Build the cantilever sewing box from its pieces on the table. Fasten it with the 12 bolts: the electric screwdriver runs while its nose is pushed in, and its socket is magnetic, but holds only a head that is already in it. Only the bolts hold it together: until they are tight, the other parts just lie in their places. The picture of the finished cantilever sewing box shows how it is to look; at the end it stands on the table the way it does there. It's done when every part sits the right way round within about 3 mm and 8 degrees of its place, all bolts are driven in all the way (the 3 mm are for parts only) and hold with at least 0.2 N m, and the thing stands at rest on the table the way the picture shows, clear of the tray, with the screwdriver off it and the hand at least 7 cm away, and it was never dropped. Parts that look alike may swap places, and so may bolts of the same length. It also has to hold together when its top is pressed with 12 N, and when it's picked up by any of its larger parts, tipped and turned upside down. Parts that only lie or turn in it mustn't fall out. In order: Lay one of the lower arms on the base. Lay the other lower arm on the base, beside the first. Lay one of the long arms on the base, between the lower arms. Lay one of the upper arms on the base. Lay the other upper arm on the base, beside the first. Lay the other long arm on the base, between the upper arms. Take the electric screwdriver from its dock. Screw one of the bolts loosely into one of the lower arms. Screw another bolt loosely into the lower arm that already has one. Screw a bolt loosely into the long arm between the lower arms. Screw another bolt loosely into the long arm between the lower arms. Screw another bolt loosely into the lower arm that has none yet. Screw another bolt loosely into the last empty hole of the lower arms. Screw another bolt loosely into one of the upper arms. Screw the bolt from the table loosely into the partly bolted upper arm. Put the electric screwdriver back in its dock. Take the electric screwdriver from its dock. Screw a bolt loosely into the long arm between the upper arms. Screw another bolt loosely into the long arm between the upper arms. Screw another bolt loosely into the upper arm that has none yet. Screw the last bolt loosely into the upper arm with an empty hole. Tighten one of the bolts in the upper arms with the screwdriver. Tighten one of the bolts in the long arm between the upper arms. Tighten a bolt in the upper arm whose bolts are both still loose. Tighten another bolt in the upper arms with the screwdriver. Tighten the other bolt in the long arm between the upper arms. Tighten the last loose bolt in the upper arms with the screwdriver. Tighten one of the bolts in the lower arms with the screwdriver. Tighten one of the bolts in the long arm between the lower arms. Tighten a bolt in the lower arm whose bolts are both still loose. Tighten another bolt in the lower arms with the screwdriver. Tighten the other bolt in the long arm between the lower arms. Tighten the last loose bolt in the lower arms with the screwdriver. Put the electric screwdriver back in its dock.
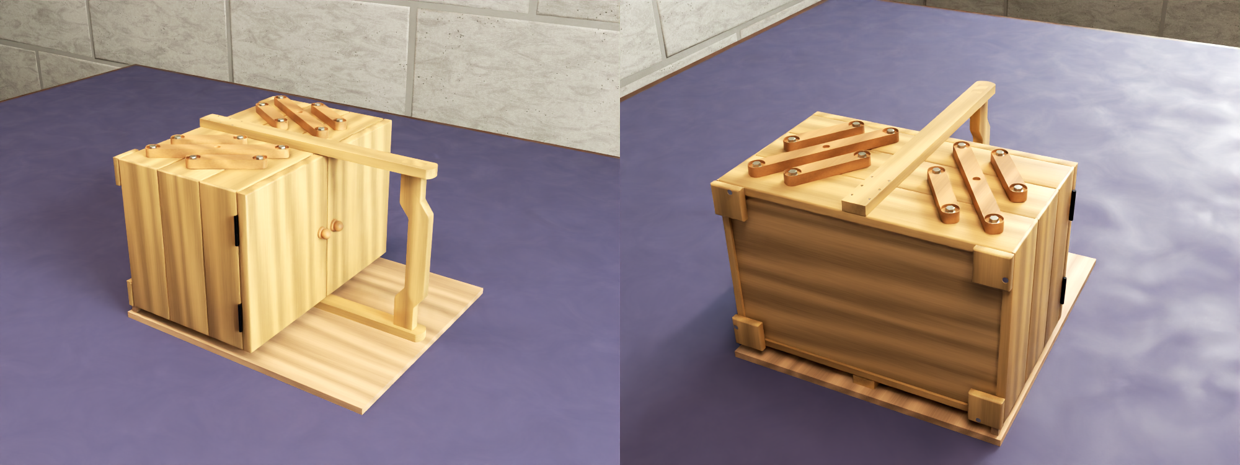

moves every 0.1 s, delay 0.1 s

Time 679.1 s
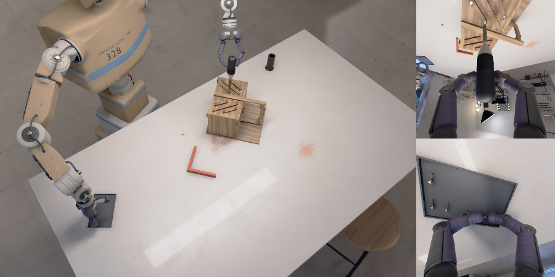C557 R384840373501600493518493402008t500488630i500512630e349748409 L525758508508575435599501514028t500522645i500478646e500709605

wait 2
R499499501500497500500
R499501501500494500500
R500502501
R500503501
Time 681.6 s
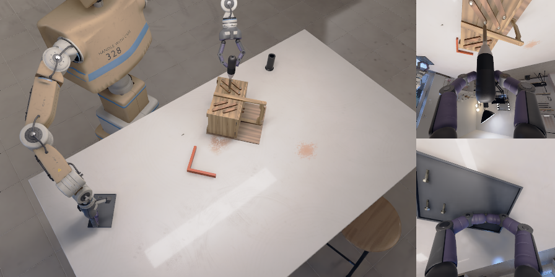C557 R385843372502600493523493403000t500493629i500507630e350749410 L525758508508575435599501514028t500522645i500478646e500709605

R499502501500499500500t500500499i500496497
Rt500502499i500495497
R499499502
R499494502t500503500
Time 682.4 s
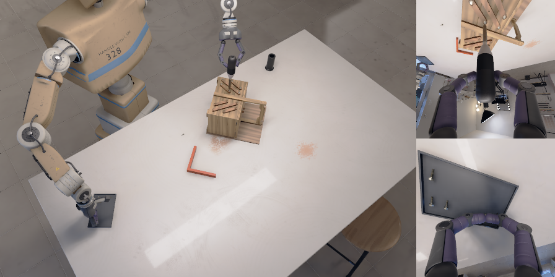C557 R384839372502600493524493403000t500493629i500506630e348747409 L525758508508575435599501514028t500522645i500478646e500709605

R500497502t500506497i500491495
hold
hold
Rt500505496
hold
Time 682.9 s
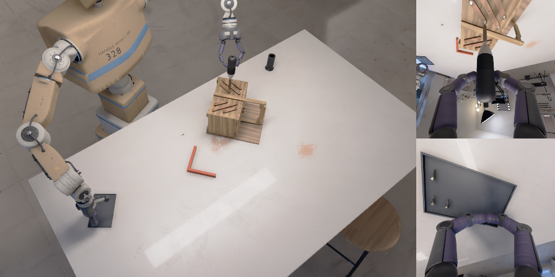C557 R384839372502600493524493403000t500493629i500506630e348747409 L525758508508575435599501514028t500522645i500478646e500709605

hold
Rt500503498i500494497
Rt500502498i500496498
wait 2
Rt500503498
R499496501
R499491501 L499496502
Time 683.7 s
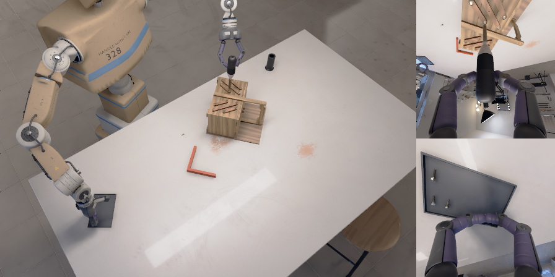C557 R384839372502600493524493403000t500493629i500505630e348747409 L525758508508575435599501514028t500522645i500478646e500709605

R502484505500498499500 L498493502
R507477514502490496500 L497489501
R512474524504482492500 L494487500
R519477534504473488500 L487487498500501500500
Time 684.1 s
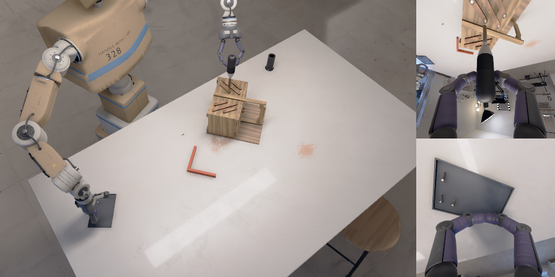C557 R386833375505600495530494405000t500493629i500505630e345744409 L525756507508575435599501514028t500522645i500478646e500708605

R524481542504467485500 L481488497
R526483544503465483500 L478487496500502500500
R526484544502465481500 L476486495
R526484545500465479500t500503498 L475486494499502500500
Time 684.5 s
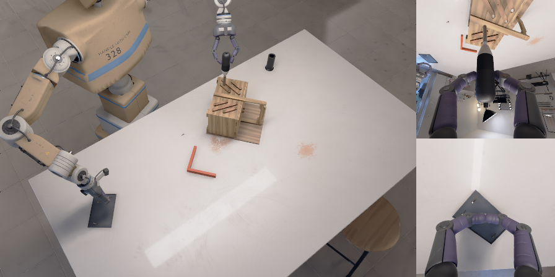C557 R396825390525597506567487427000t500493629i500505630e335739410 L517751506507576435599501513028t500522645i500478646e499705604

R526485544497466478500 L474486494499502500500
R525485544495468477500i500497499 L474486495500502500500
R525485546494469475500 L473486495500502500500
R526485545492470474500 L473488494500502500500
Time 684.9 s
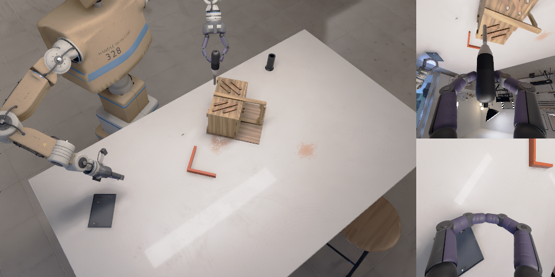C557 R409818411549584521586456474000t500493629i500505630e328735413 L505745502506575434600501510028t500522645i500478646e498701601

R527485544490472473500 L473489494500503500500
R527484545489473472500 L473491493
R527484546487475471500 L472492493499502500500
R526485546485478470500 L472493494499502500500
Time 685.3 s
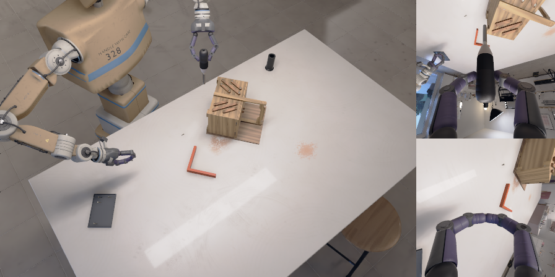C557 R421813427566568533568428512000t500493629i500505630e327736413 L494742499504575434600500507028t500522645i500478646e497698598

R527486547484480469500 L471494495499503501500e496492490
R527486545483482468500 L472496495
R528486546482484467500e518530501 L471498494500502500500
R527487545482487468500 L472500493500502500500
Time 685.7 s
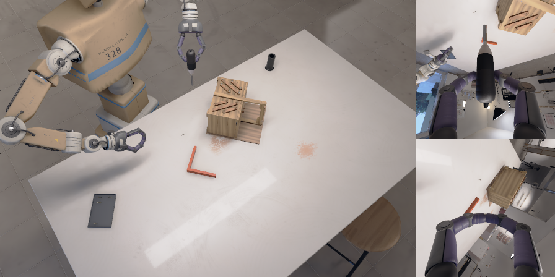C557 R436806449581541543516415551000t500493629i500505630e332748413 L480740496502575434600501504028t500522645i500478646e494694592

R527486546481489467500 L472501493500502500500
R528486545480491466500 L472500494499502500500
R529485544479494466500 L474500494499502500500
R528486544480497466500t500503498 L479504496
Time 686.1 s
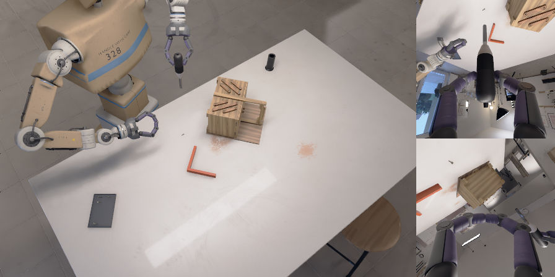C557 R450800467587513548469439573000t500493629i500505630e343765418 L468741492500574433600500501028t500522645i500478646e492692585

R526487544480499467500 L486507498500501500500
R523488542482501470500 L492508501
R520489536485502474500 L497508502
R514493526489502482500 L499506502
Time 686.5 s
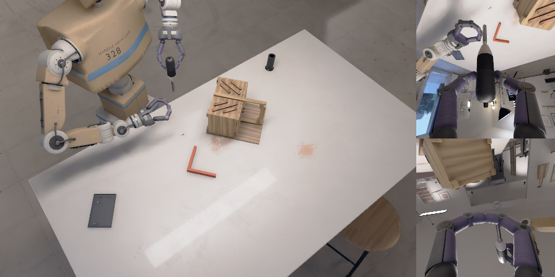C557 R461793485586486550449482584000t500493629i500505630e356781428 L463745491500575433600500500028t500522645i500478646e492694582

R508495515493502490500 L499504502
R503497507
hold
R499499501500500500500
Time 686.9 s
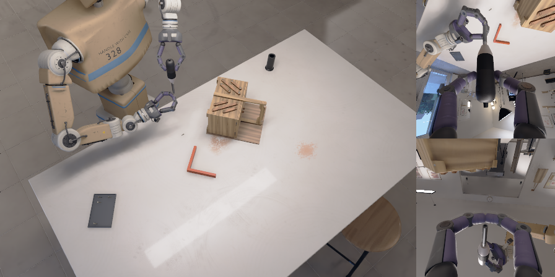C557 R465791491584479549449496586000t500493629i500505630e359783431 L463747491500575433600500500028t500522645i500478646e492695581

hold
Rt500504497
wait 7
Li500540478
hold
hold
hold
hold
hold
Ri500498500
hold
hold
hold
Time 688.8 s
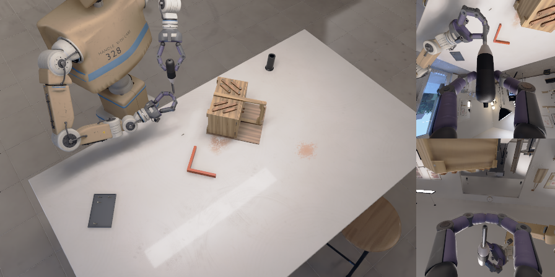C557 R465791491584479549449496586000t500493629i500505630e359783431 L463747491500575433600500500028t500522645i500477646e492695582

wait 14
L500499502
L500501502
L501503502
L500503502
L499502502
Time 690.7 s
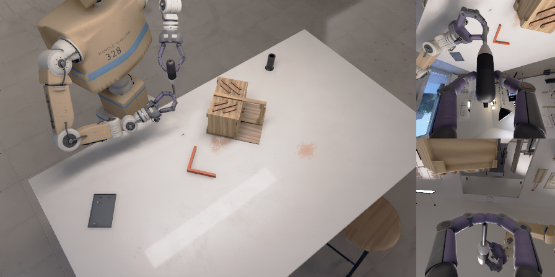C557 R465791491584479549449496586000t500493629i500505630e359783431 L463749491500575433600500500028t500522645i500477646e493696582

L499502502
R499498501 L499502502
L499501502
L499500501
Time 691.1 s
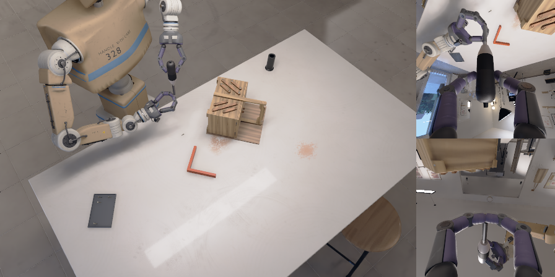C557 R465791491584479549449496586000t500493629i500505630e359783431 L463750491500575433600500500028t500522645i500477646e494697582

L499500501
hold
L499500501
L498499501
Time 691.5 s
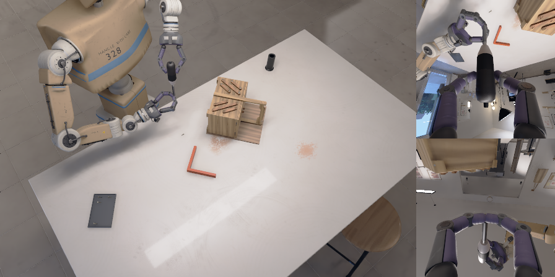C557 R465791491584479549449496586000t500493629i500505630e359783431 L463751491500575433600500500028t500522645i500477646e494697581

hold
hold
L499499501
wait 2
L500500502
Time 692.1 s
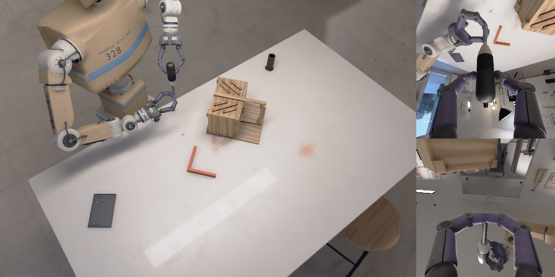C557 R465791491584479549449496586000t500493629i500505630e359783431 L463751491500575433600500500028t500522645i500477646e494697581

hold
L499498501
hold
hold
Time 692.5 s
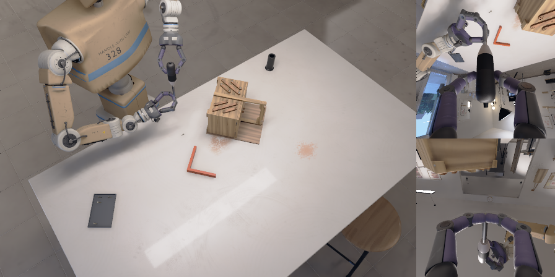C557 R465791491584479549449496586000t500493629i500505630e359783431 L463751491500575433600500500028t500522645i500477646e494697581

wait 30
L499499502
hold
hold
Rt500502499i500499500 L499499501
Rt500500499i500499500
Rt500498500i500502500
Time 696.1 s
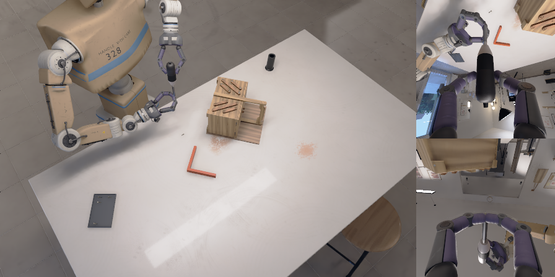C557 R465791491584479549449496586000t500493629i500505631e359783431 L463752491500575433600500500028t500522645i500477646e494697581

Rt500496500i500504500
Rt500492501i500509500
Rt500491501
Rt500495501i500505500
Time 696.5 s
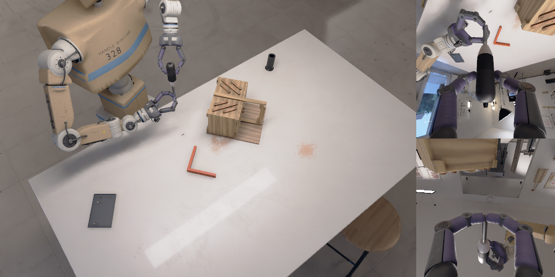C557 R465791491584479549449496586003t500489630i500509631e359783431 L463752491500575433600500500028t500522645i500477646e494697581

Rt500499500
Rt500502500
hold
R497500499 L500498502
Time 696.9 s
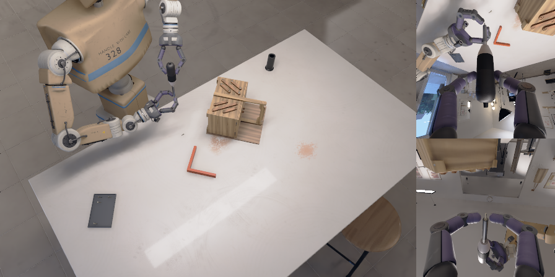C557 R465791491584479549449496586012t500485630i500514631e359783431 L463752491500575433600500500028t500522645i500477646e494697581

R492500497 L503497501
R488503493498500503500t500501499i500498499 L507496500
R486508489495499508500t500503498i500494497 L511497500500499500500i500540479
R490512489493498513500t500506497i500491495 L516498499499498500500
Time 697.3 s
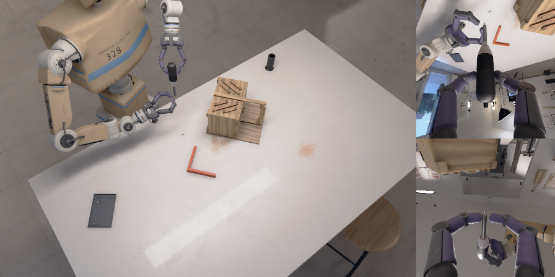C557 R462792489585481549449496586011t500486630i500514631e356782430 L465751491499575433600500500028t500522645i500477646e494698582

R498514493491498517500t500506497i500491495 L522499499499497500500
R504514496489498520500i500494497 L527499499500497500500
R505515496488498521500t500497503i500505504 L530499499500497499500
R505515495488499520500t500496503 L531499499500497499500
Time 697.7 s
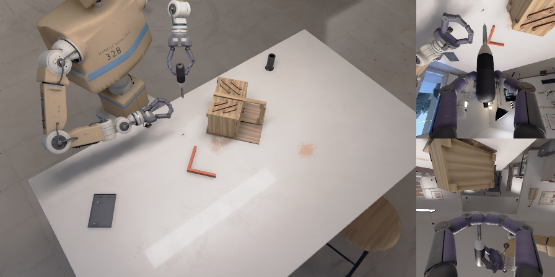C557 R460799485585509552448494585000t500491627i500505626e355774422 L474752489502575433600501503028t500522645i500477646e496700584

R505514495488499520500 L531499499500497500500
R505514495488498521500 L531499499499496500500
R506515495488498522500 L532499499499496500500
R507514496488499521500 L532499499500497500500
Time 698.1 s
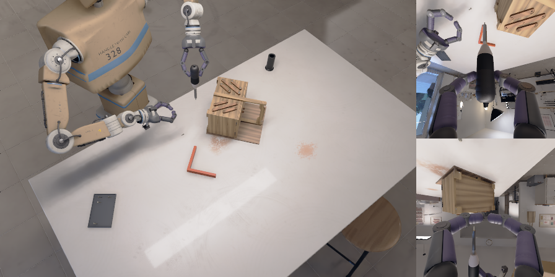C557 R463807482576542550448493585007t500488630i500511630e363766417 L489752488505575434600501508028t500522645i500477646e497703587

R507513496488499521500 L531499498500497499500
R506514495487499521500 L531498498499496499500
R506514496487499521500 L531498499499496499500
R506515496487499521500 L531497499499497500500e499499495
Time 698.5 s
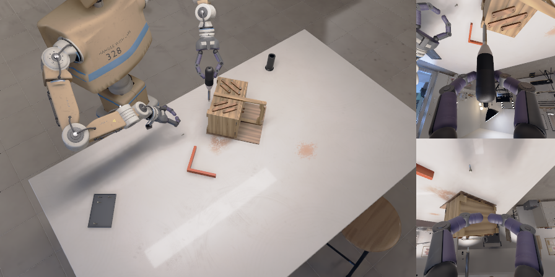C557 R465815479557571540450492586007t500488630i500511630e382758417 L503753486508574434599501513028t500522645i500477646e498705586

R506515496487499521500 L530497498499497500500
R505516497488499521500 L530497498500496499500
R505516497487499521500 L530498498500496499500
R506516497487499521500 L528498498499497499500
